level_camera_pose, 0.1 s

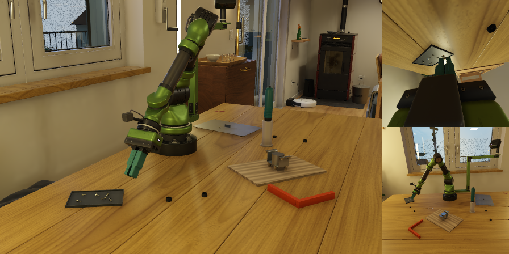R -163 419 1078, -31 81 -50, 85 0 -53, 6. Camera 1244, 0 26 97, 100 -1 0
R459605519469581450585500447006

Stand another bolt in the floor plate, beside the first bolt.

R470603523465581453580500440000
